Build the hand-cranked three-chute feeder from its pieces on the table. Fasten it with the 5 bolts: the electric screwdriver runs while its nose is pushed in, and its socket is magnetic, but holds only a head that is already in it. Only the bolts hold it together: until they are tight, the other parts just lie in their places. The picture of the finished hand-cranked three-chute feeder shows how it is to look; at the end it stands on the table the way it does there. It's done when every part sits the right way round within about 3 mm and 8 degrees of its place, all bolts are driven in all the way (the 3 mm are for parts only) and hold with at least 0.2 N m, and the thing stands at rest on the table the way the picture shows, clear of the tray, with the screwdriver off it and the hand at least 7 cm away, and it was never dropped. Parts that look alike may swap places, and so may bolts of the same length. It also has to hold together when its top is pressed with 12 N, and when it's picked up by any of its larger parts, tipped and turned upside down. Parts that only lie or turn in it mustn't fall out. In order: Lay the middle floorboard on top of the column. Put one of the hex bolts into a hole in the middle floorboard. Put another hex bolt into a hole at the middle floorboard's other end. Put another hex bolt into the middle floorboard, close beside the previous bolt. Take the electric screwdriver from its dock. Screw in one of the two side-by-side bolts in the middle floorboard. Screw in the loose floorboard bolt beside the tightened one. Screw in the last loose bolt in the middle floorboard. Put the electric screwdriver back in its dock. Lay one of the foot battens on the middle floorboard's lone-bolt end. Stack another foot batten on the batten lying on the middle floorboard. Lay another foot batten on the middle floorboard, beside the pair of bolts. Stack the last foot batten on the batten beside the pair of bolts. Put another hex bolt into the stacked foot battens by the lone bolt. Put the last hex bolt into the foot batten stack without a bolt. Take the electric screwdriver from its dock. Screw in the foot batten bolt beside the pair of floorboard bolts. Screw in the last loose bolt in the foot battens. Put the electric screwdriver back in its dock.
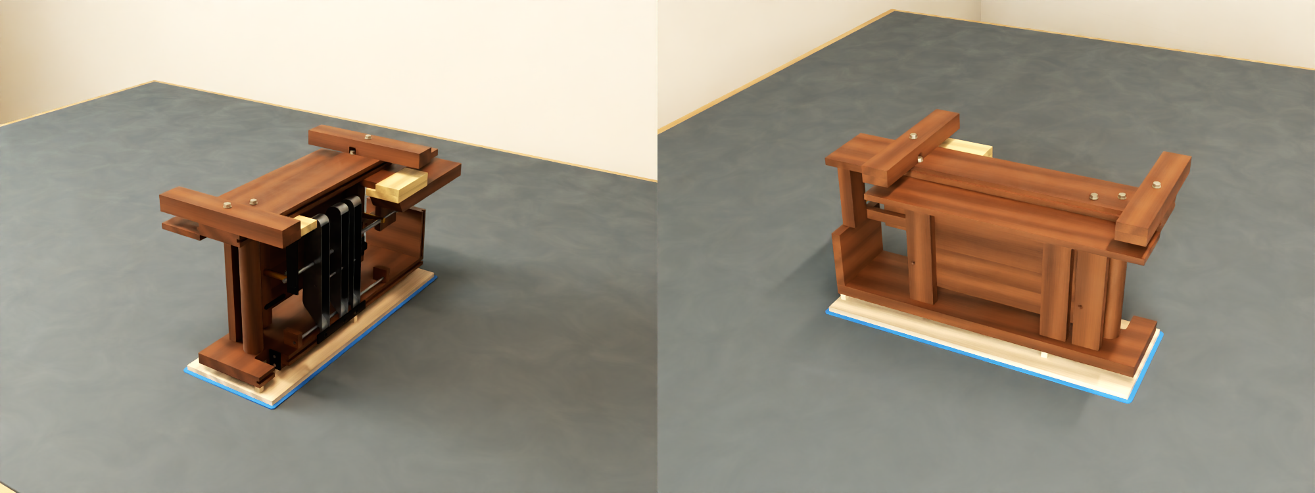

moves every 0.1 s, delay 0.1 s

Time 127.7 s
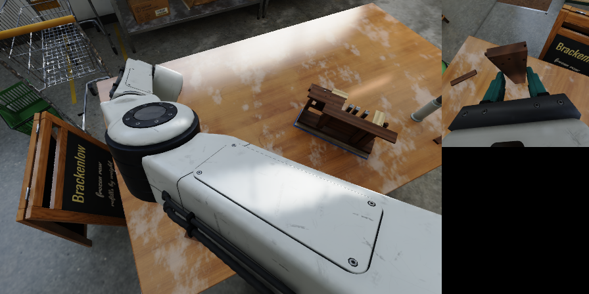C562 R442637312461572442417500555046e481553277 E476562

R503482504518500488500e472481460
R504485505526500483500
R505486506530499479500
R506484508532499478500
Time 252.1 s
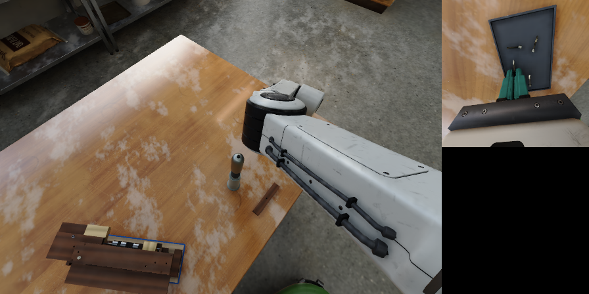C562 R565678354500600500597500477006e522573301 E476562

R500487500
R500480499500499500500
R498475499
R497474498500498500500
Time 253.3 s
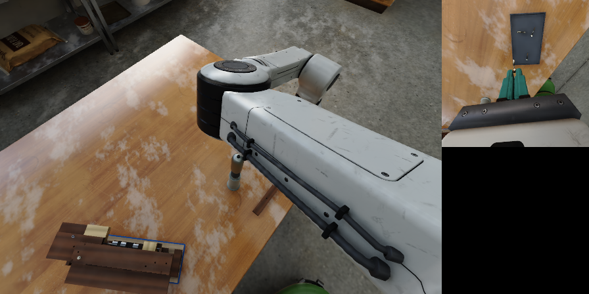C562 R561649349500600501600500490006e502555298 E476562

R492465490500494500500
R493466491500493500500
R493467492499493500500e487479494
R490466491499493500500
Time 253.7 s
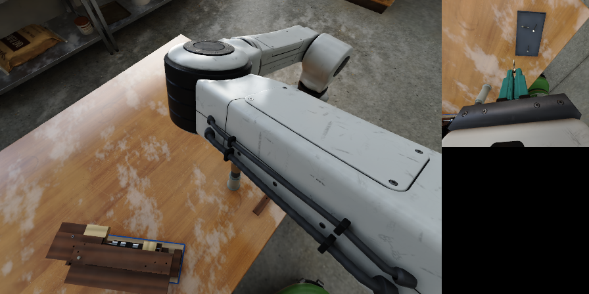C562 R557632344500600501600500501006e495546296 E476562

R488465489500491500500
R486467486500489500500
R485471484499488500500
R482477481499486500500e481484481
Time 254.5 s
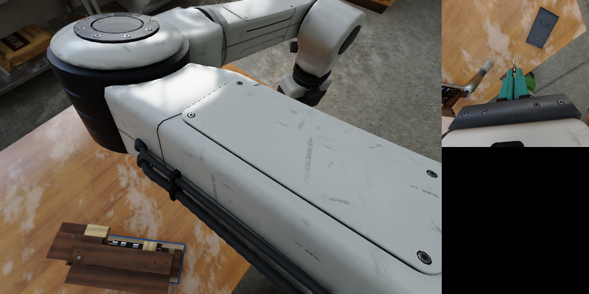C562 R544610331500600500594499534006e480533282 E476562

R483500483500487500500
R484500483499487500500
R484500483499487500500e489497480
R483500482500487500500
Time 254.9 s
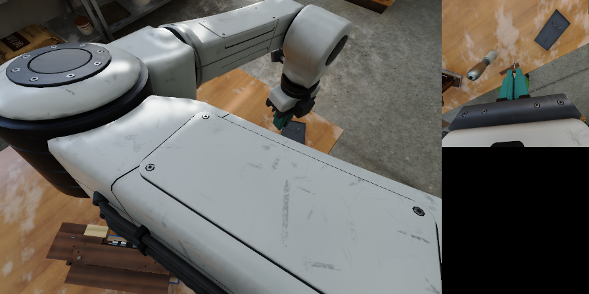C562 R537610324501600500585499552006e474533273 E476562

R483500482500487500500e488510473
R484500483500487500500e489517471
R484499483500487500500
R483498482500488500500
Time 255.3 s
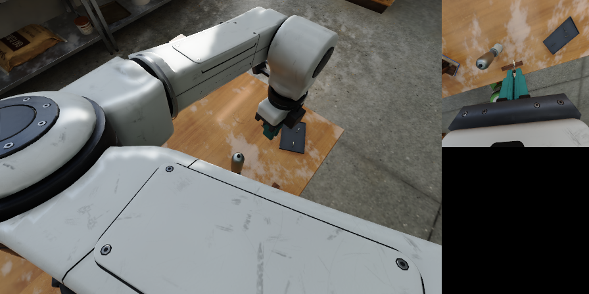C562 R530609317501600500574499568006e469536261 E476562

R482499482499488500500e492504473
R483499482499487500500e494512470
R483500482500487500500e495515469
R484500482500487501500
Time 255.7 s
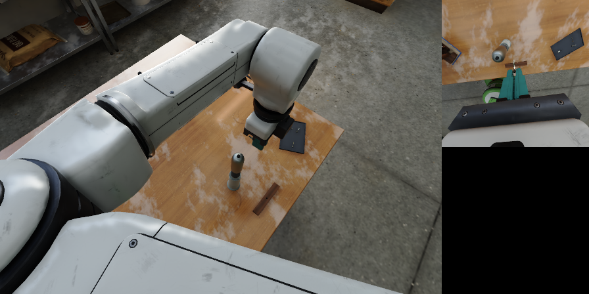C562 R522609309501600500560499580006e466539249 E476562

R483502482500486501500
R481503481500485500500
R480509478500484500500
R479515477500484500500
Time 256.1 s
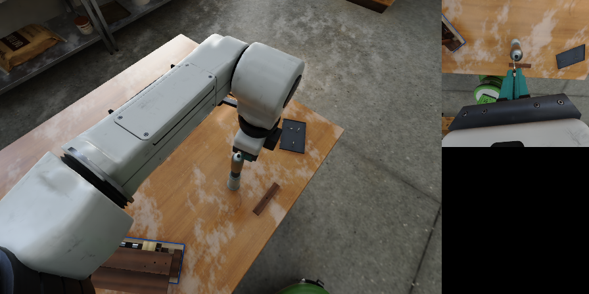C562 R516609302500600501545499590006e464540236 E476562

R479521478500484500500
R479526479499484500500
R483522483500487500500
R492512491500493500500
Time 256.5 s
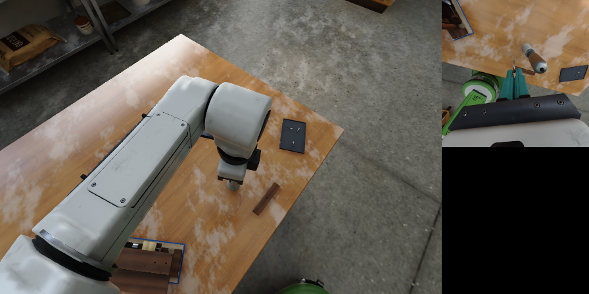C562 R507616293501600501522499598006e465545221 E476562

hold
hold
hold
hold
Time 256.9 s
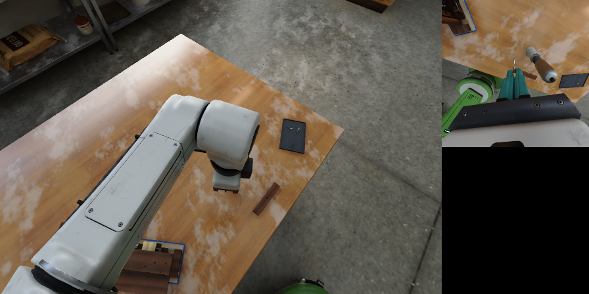C562 R504621290501600500513500599006e466547217 E476562

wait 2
R497505496500498500500
R490517489500493500500
R486526484500488498500
R485527481500487496500
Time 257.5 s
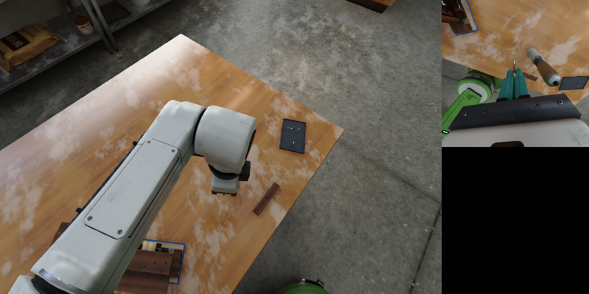C562 R503623288501600500511500599006e467549214 E476562

R484523481500487495500
R485515482500487493500
R487508483500488491500
R489501486501489490500
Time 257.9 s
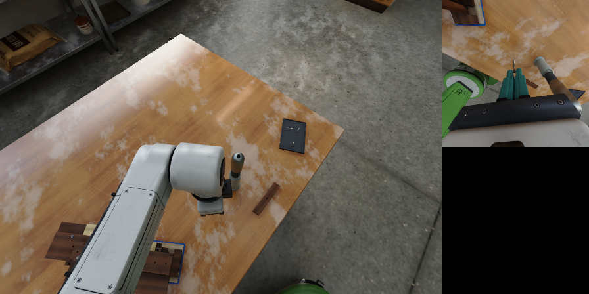C562 R495634280508600501489500599006e471554202 E476562

R491497488501490489500
R492494490501492489500
R493492491501492489500
R493491491502492490500
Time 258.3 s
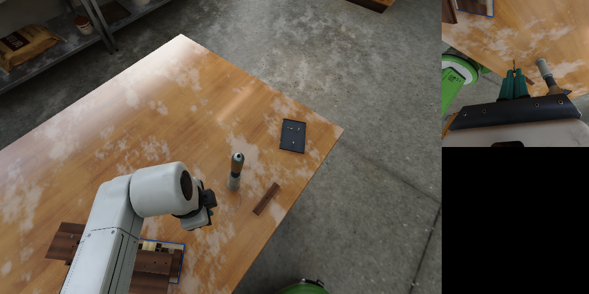C562 R491633274523597504475502597006e476556192 E476562

R493490491502493490500
R493490492503493490500
R494490492503492490500
R494491491503492489500e511502487
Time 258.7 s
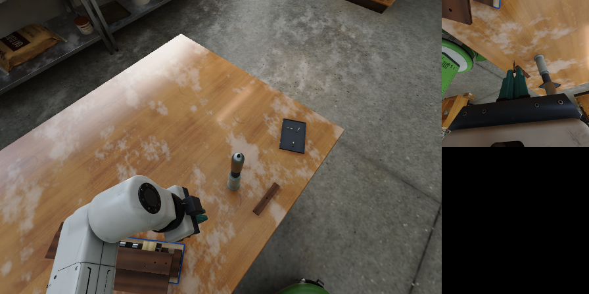C562 R488629271537592511464503593006e480557185 E476562

R493491491503492489500
R493491492504492490500
R493491492504492490500
R492490492504492490500
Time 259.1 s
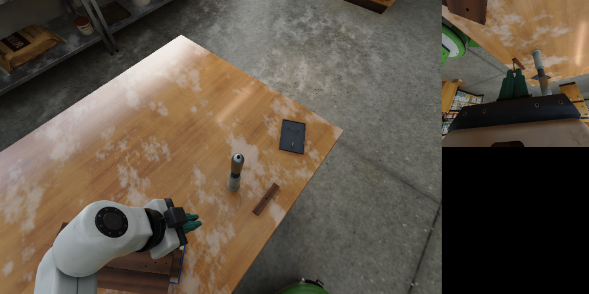C562 R485627268548586519455505589006e485560179 E476562

R491489492504492491500
R491489492505492491500
R492489492505492491500
R492490493505492490500
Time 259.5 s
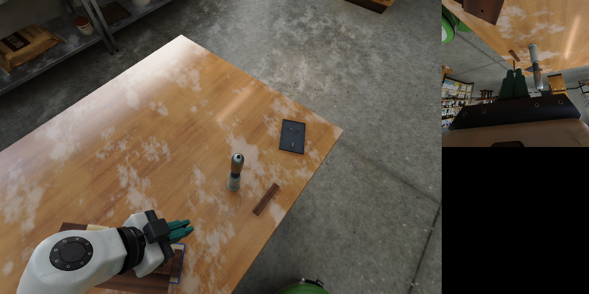C562 R481622264557576532444506583006e489563175 E476562

R491490493505492490500
R491491493506491490500
R490492491507490490500e512509492
R489493490509489489500
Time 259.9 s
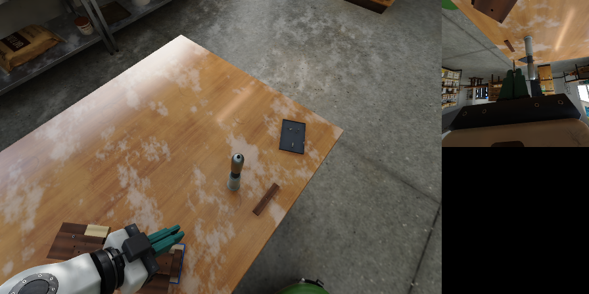C562 R478619261562566543437509577006e494567172 E476562

R487495489509489489500
R486499489510489489500
R487502489510489489500
R488504490509489490500
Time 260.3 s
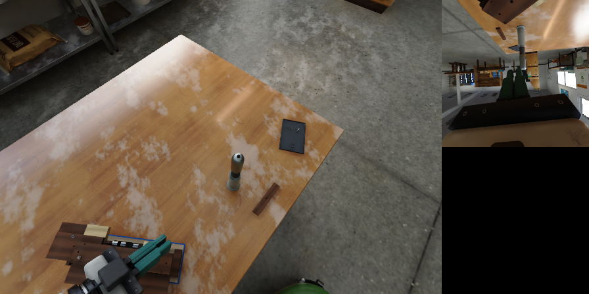C562 R472616256562547563426510566006e500573170 E476562

R489505491509490492500
R489507492508491493500e510513504
R490508493508491493500
R490508493508491493500
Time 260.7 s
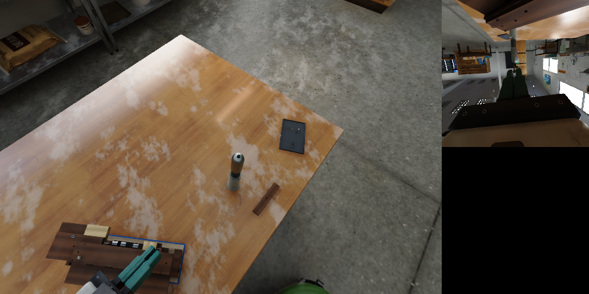C562 R467618252557531576419512557006e506580172 E476562

R490508493508492494500
R490508493507493495500
R492510495506494496500
R494511497504495497500
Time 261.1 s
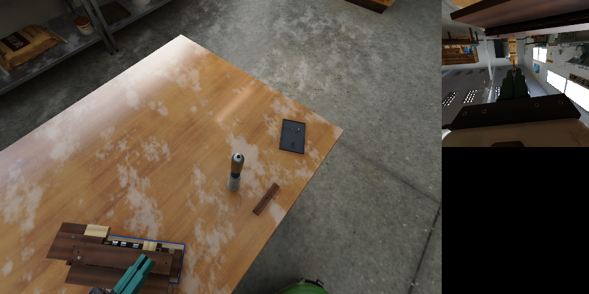C562 R462622249549515586413514547006e509586175 E476562

R496511499502497498500
R498510499
R500508500e497500503
R500506500
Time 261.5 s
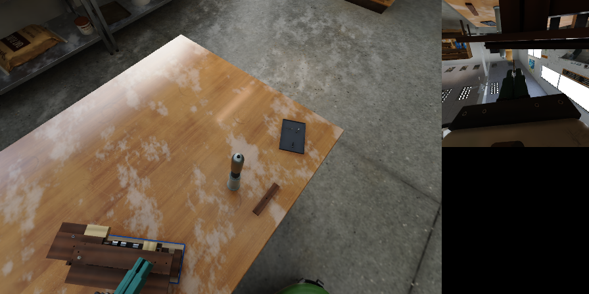C562 R460626248545510589411515543006e509589179 E476562

hold
R501501500
hold
hold
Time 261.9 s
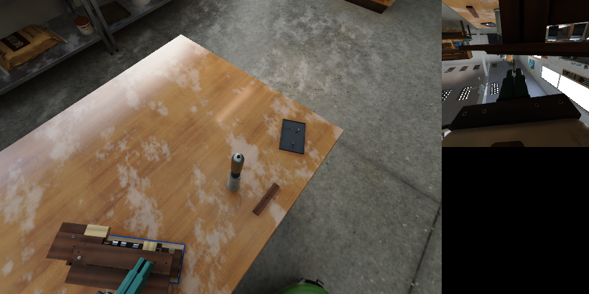C562 R460628248545510589411515543006e508589179 E476562

R500500500501500500500
hold
hold
hold
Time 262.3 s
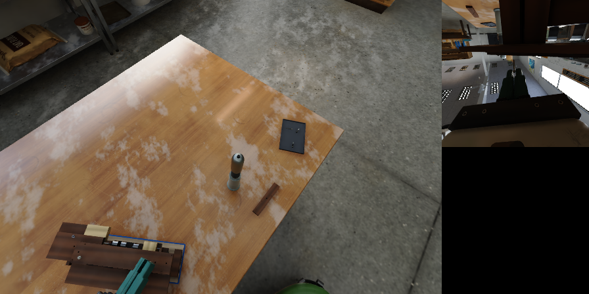C562 R460628248545510589411515543006e508589180 E476562

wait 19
R500500500
R500503499
R500505499
R500505499
R500503500
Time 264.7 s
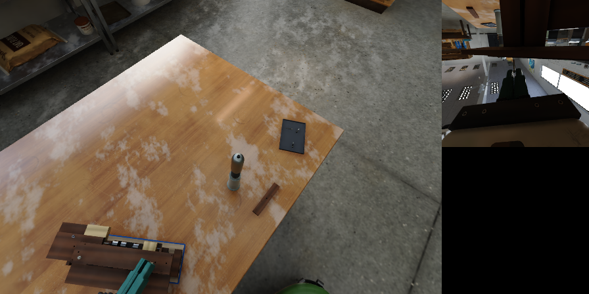C562 R460629247545509589411515543006e508589180 E476562

R500502500
R500502500
R500502500
hold
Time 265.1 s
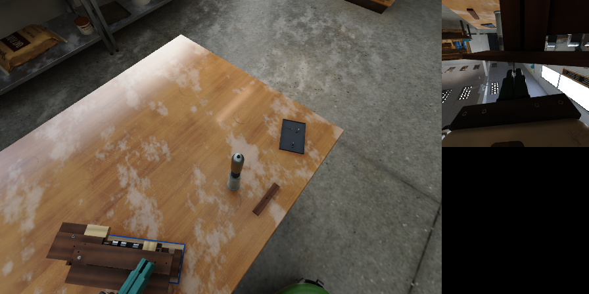C562 R460630247545509589411515543006e508590181 E476562

hold
R500500500
R500501500
hold
R501501500
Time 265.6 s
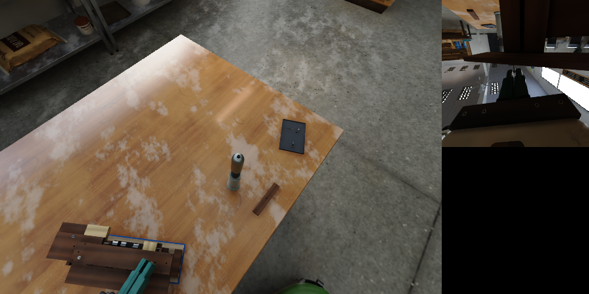C562 R460631247545509589411515544006e507590181 E476562

hold
R500500500
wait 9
R501499500
R501498500
R501498501
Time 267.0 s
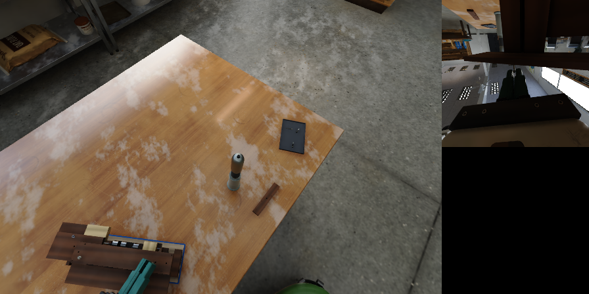C562 R460631247545509589411515543006e508590181 E476562

hold
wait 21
R501500500
R502501500
hold
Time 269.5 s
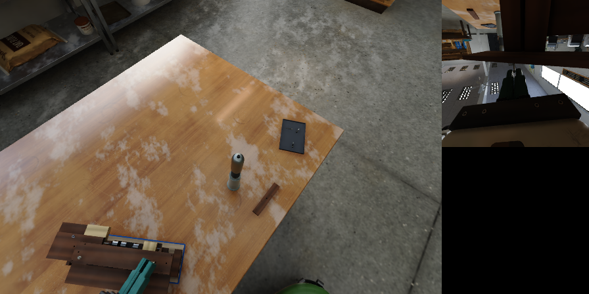C562 R461631248545509589411515543006e508590181 E476562

R501501500
hold
hold
R500500500
R500501500
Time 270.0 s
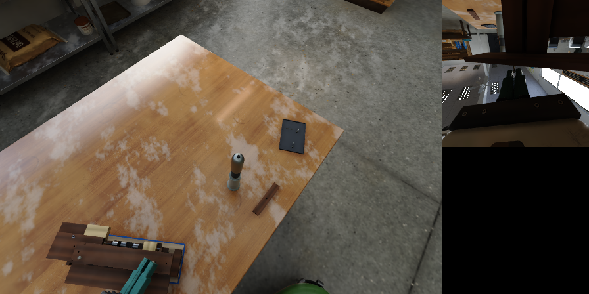C562 R461631248545509589411515543006e508590181 E476562

hold
R500502500
R500502500
R500502500
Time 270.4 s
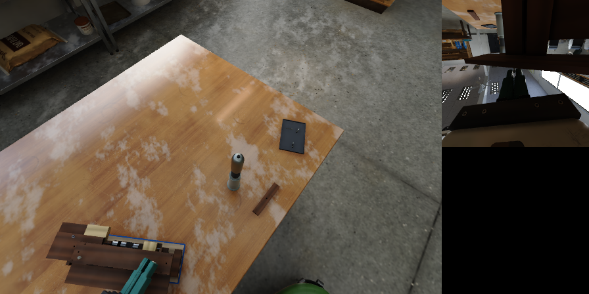C562 R461632248545509589411515543006e508590181 E476562

R500502500
R500503500
R500503500
R500503500
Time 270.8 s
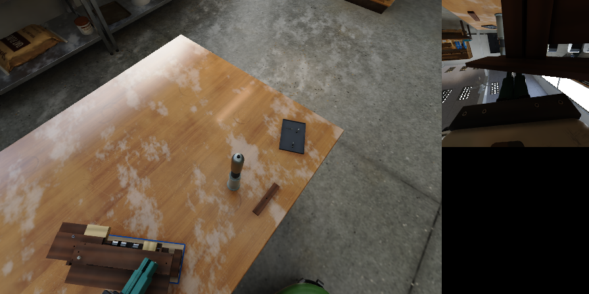C562 R461633248545509589411515543006e508591182 E476562

R500502500
R500501500
hold
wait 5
R500500500499500500514
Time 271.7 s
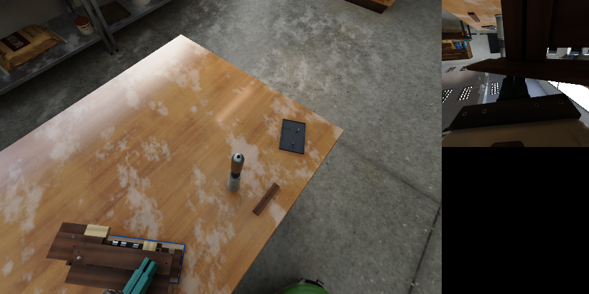C562 R461634248545509589411515544006e508591183 E476562

R500500500499500500508
hold
hold
hold
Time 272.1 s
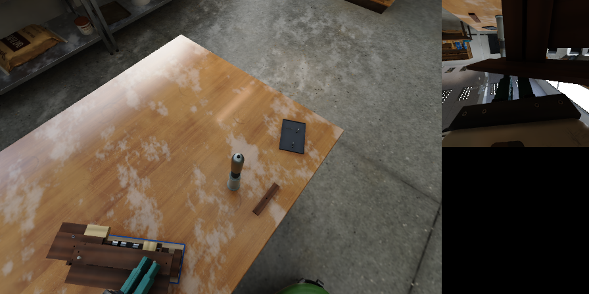C562 R461634248545510589411515543017e508591182 E476562

R500496499
R500489499
R499479499501500501500
R499471498502500502500e506493485
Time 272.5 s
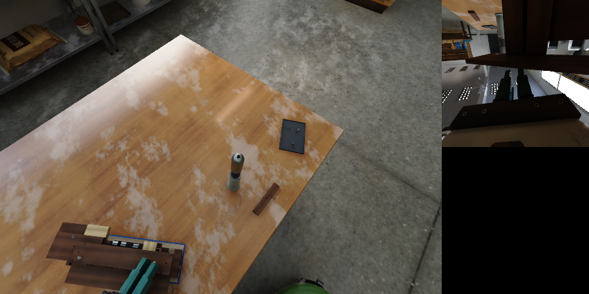C562 R461632247545510589411515543014e508590181 E476562

R498464495502500504500
R496458491503500505500
R495457490503500506500e504488483
R495460491503500506500
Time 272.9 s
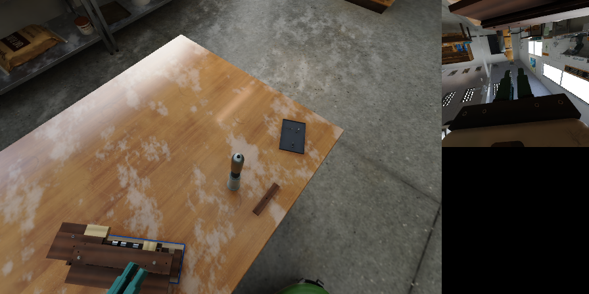C562 R460617245544510589410509544014e511587175 E476562

R496468493503500505500
R497478495502500503500e500493493
R498488497502500502500
hold
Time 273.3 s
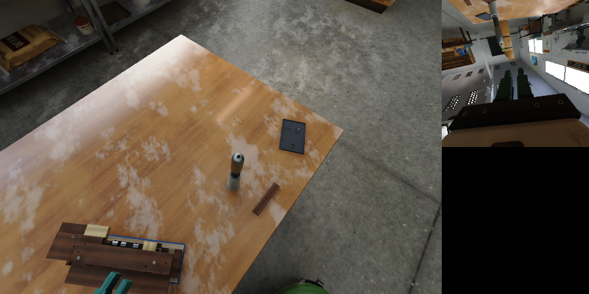C562 R458604242544510589410501544014e512583169 E476562

hold
hold
hold
hold
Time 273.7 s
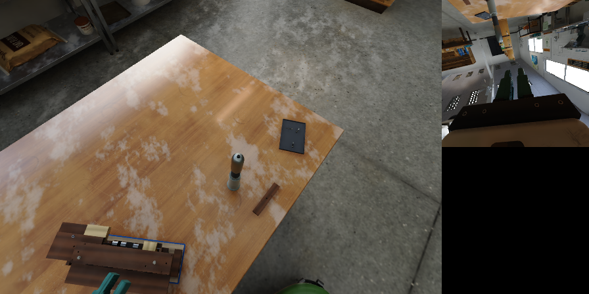C562 R458602242544510590410500544014e512582169 E476562

hold
hold
hold
hold
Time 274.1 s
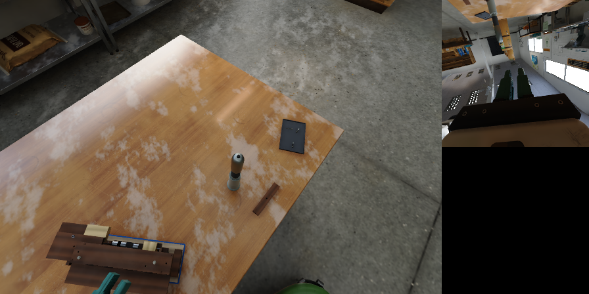C562 R458602242544510590410500544014e512582169 E476562

hold
hold
hold
hold
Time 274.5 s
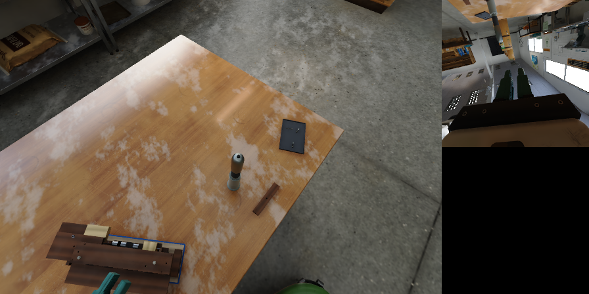C562 R458602242544510590410500544014e512582169 E476562

hold
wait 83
R501500501499500500503
R503501502498500501500
R505502505496500502500
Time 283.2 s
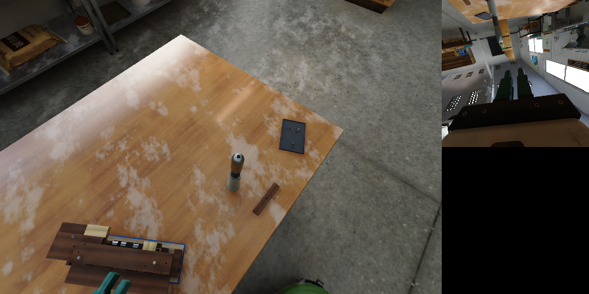C562 R458603242544510589410500544014e512582169 E476562

R509504509492500504500
R513507512488500506503
R517510515485500508495e509490485
R520512517483500509500
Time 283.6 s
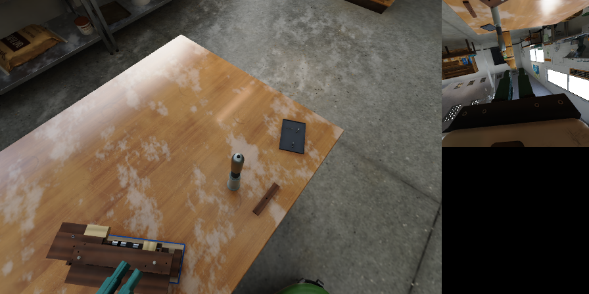C562 R462605247542525587410500544017e514581167 E476562

R521513518481500509500
R520513519481499509505
R520512519481500510500e494480489
R521511519481500510500
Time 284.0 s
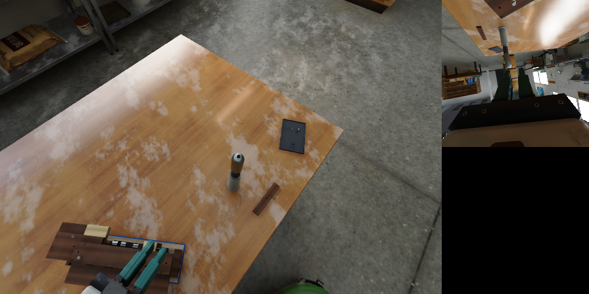C562 R471611255537553576410500543017e516576161 E476562

R520510519481500509500
R519510519481500509500
R519510518481500510500
R520510517480500510500
